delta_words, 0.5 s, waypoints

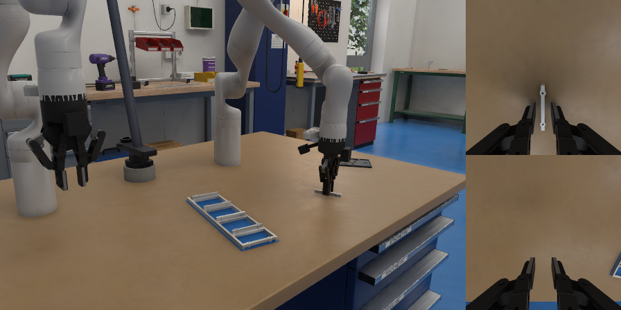R -291 222 672, 0 100 0, 74 0 67, 26. L 281 380 1065, 0 100 0, 51 0 86, 24. Camera 408, 0 26 96, 100 -1 0

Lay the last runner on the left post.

L tipaway 0 close 24
